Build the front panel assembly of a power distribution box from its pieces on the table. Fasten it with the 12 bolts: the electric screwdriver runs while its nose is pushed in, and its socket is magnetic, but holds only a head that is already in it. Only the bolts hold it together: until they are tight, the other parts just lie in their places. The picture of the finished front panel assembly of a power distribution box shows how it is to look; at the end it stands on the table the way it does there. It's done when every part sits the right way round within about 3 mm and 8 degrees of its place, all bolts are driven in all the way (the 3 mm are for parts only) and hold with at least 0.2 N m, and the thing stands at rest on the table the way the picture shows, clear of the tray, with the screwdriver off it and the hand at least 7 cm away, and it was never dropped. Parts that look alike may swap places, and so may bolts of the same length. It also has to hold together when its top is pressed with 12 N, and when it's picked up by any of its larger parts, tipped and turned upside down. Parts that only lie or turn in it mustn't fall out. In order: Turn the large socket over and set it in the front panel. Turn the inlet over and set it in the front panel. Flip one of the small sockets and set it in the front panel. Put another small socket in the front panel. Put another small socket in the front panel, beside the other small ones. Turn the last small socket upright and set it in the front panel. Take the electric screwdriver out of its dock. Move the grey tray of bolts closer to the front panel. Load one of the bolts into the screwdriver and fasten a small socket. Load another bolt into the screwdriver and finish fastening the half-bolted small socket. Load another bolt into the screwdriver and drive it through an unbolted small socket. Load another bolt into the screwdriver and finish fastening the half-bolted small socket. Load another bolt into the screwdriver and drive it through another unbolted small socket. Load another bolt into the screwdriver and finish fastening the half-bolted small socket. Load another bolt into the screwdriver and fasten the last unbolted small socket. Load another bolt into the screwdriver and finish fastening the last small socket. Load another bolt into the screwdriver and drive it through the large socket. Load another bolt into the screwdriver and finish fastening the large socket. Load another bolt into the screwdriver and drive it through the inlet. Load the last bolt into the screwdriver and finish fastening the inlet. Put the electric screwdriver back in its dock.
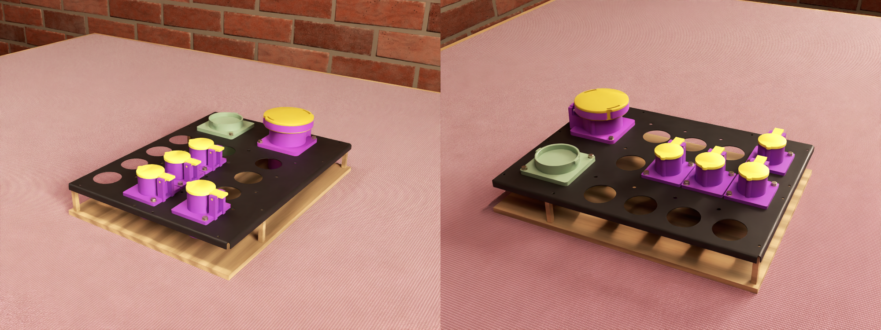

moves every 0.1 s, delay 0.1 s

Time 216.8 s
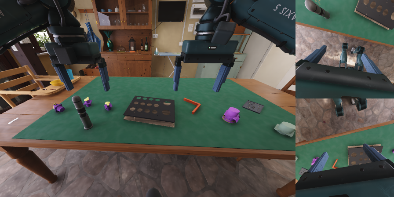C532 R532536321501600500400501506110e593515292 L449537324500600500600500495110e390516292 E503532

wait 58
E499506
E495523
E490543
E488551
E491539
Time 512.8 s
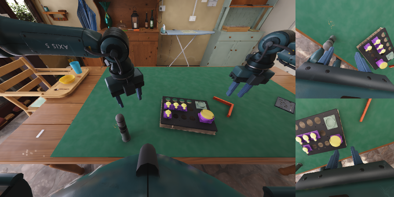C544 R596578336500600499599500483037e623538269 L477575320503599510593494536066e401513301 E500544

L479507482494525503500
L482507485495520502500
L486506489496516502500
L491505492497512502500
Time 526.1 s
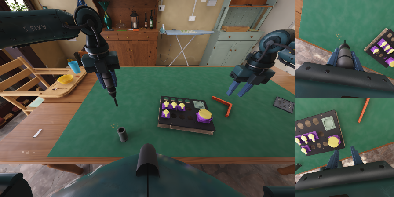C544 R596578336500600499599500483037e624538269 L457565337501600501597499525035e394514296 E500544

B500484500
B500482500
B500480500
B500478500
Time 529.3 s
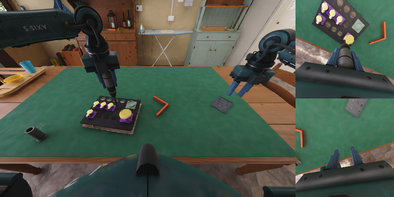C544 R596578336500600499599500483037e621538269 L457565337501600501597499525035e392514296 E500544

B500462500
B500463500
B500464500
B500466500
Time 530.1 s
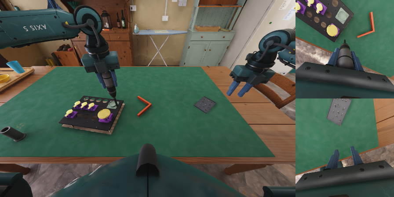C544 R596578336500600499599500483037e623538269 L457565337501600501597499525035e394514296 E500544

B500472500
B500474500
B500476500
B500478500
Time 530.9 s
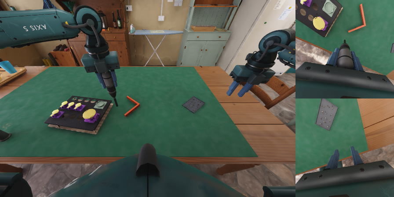C544 R596578336500600499599500483037e623538269 L457565337500600501597499525035e394514296 E500544

B500487500
B500490500
B500492500
B500494500
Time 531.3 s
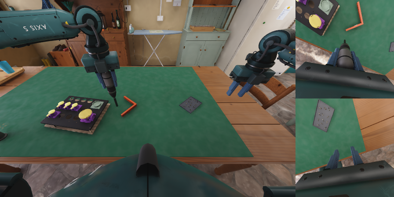C544 R596578336500600499599500483037e623538269 L457565337501600501597499525035e394514296 E500544

B500495500
hold
hold
hold
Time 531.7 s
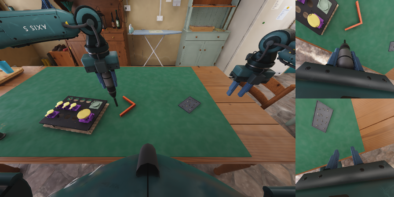C544 R596578336500600499599500483037e623538269 L457565337500600501597499525035e393514296 E500544

hold
hold
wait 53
R500500500500500500540
R500501501500499500540
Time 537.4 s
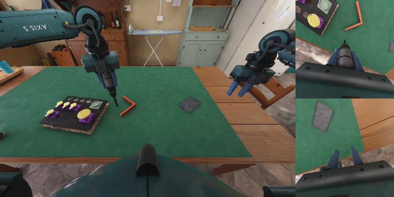C544 R596578336500600499599500483041e623538269 L457565337501600501597499525035e394514296 E500544

R499502502500496500540
R497503504500492500540
R496505506500488500540
R494507508500484500540
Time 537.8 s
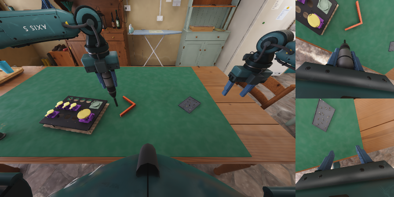C544 R595579338500600499600500493077e623538271 L457565337501600501597499525035e394514296 E500544

R493510510500480500533
R491512513500476500500
R491513515500472500500
R490513517501470500500
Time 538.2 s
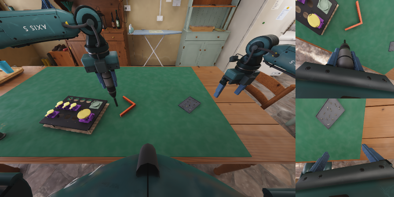C544 R591584343500600499596500527110e620540276 L457565337501600501597499525035e394514296 E500544

R490514516501470500500
R490514516500471501500
R490514515500471500500
R491514515501471500500
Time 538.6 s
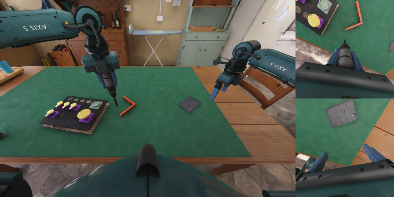C544 R587590350500600499576501565110e616542282 L457565337501600501597499525035e394514296 E500544

R491514515501470500500
R491513516500470500500
R490514517500471500500
R491514517500471500500e487501514
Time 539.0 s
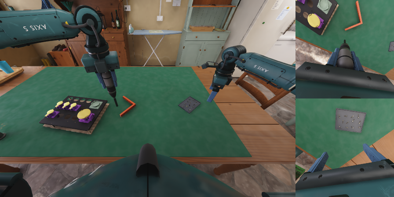C544 R583596358500600499541501591110e611544288 L457565337501600501597499525035e394514296 E500544

R491513516500470500500
R491512516501470500500
R491514515501471500500
R491514516501471500500
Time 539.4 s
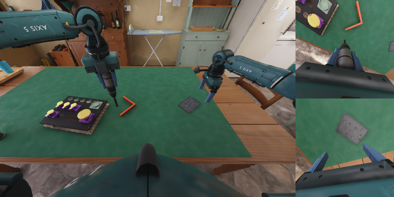C544 R579602364500600499499501600110e605545294 L457566337501600501597499525035e394514296 E500544

R490514516500470500500
R490514515500471500500
R490515513500473500500
R492517511500477500500
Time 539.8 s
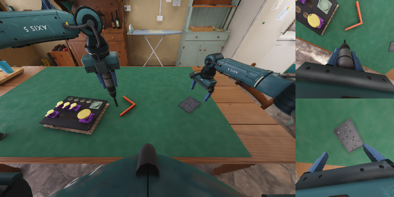C544 R575608371500600499459501591110e598548300 L457566337501600501597499525035e394514296 E500544

R494518510501481500500
R496517508501485500500
R497514506500489500500
R498511503500494500500
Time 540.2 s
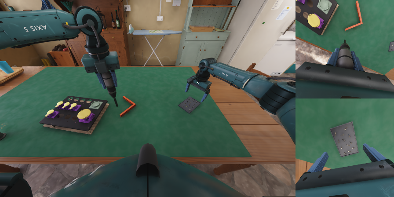C544 R573615374500600499439501579110e593551303 L457566337501600501597499525035e394514296 E500544

R500508502
R500505501
R500502500500500500500
hold
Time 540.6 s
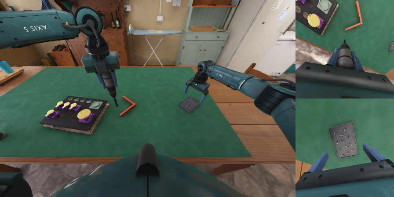C544 R573617375500600499437501578110e592552303 L457566337501600501597499525035e394514296 E500544

R500500500
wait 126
R500501500
R500504500
R500509500
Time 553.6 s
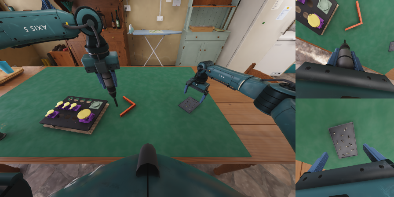C544 R572618375500600499437501578110e592553303 L457566337501600501597499525035e394514296 E500544

R500515499
R500520499
R500522501
R500522501
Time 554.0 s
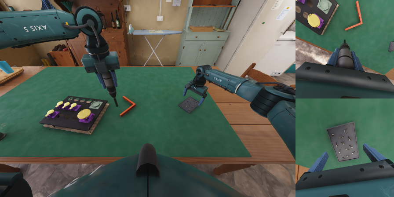C544 R573626375500600499437501578110e590556303 L457566337501600501597499525035e394514296 E500544

R500519501
R500515500
R500511500
R500506500
